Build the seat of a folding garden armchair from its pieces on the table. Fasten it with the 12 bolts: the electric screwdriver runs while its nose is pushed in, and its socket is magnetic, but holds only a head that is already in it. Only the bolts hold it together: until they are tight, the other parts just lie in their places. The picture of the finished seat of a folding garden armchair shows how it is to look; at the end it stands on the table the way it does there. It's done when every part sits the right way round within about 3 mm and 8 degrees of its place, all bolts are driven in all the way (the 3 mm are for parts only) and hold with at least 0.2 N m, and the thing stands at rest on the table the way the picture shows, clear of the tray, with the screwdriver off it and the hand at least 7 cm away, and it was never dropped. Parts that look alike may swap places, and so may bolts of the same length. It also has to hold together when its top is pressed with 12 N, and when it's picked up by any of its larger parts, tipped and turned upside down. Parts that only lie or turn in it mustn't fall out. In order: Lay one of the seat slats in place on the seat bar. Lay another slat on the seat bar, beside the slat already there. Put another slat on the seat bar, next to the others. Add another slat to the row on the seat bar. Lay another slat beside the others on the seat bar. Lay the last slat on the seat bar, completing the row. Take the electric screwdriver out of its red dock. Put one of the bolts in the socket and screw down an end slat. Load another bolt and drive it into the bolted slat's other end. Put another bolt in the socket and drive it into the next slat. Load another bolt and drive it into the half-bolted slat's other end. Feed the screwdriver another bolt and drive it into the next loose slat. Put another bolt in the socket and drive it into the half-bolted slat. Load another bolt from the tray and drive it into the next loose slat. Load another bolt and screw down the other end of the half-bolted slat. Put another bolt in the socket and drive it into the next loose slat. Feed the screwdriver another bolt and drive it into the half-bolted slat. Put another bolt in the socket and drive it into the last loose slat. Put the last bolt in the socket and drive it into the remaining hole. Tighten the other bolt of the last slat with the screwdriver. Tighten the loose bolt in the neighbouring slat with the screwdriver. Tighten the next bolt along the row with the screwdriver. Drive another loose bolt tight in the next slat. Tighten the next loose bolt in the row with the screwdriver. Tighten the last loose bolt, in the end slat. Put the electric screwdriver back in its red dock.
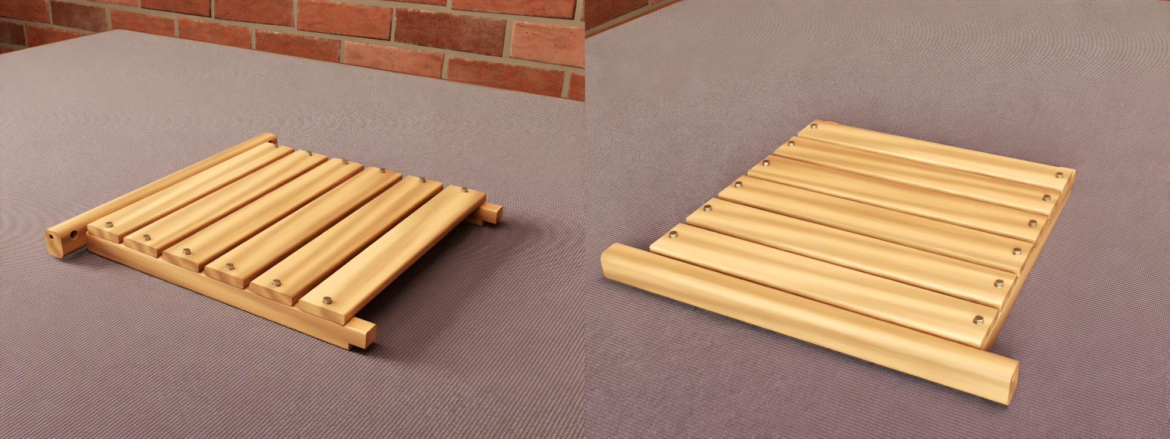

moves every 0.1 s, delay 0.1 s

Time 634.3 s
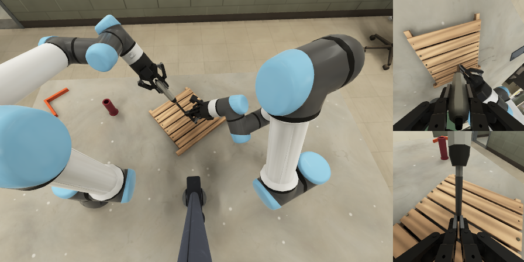C563 R490693372428564527535500594016 L465657382551584481581462545027

hold
hold
hold
R501499500 L499498500
R503498499
R506495498 L498495502
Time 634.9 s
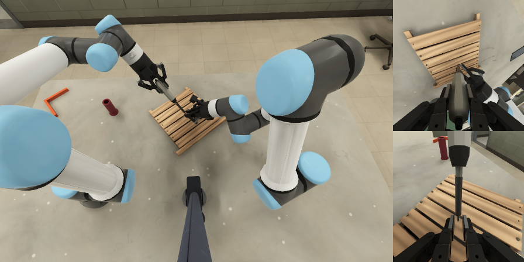C563 R490692372428564527535500594015 L465657382550584481581462545027

R510490496 L497491504
R516484496 L501487509500501502500
R522479497 L510485517500501507500
R528477499500501498500 L522485526501502512500
R535478503500503496500 L534487534502502516500
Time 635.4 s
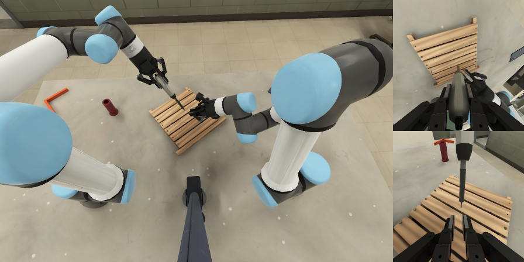C563 R497686370428564527535499594015 L466652386546586480583466544027

R541481507500504494500 L542491538504501519500
R545486511499505492500 L545496536507501519500
R547490514499507490500 L545500531510500518500
R547494515499507489500 L540506525511499516500
R548496516499507488495 L532509519510499512500
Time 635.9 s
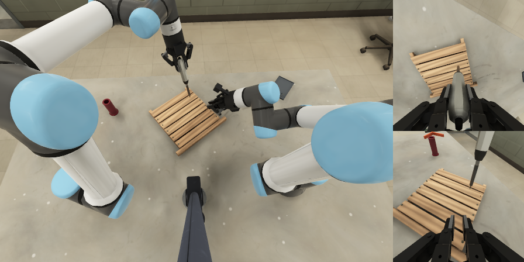C563 R520677374438571533543496590015 L488648404513598489591492540027

R549497517498506488500 L520511511506499507500
R550499517497506488500 L511508506504500503500
R549501518497506488500 L504505502
R549502518496506488500 L501503500
R549503518496506489500 L499502500
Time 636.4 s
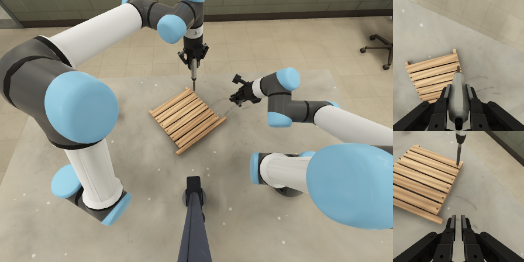C563 R546676383457583536551490585010 L499653410500600500591500541027

R548504518495505489500 L499501500
R549504518494505489500 L500501500
R549505518494504489500
R548507518493504489500 L500501500
R547508518492504490500
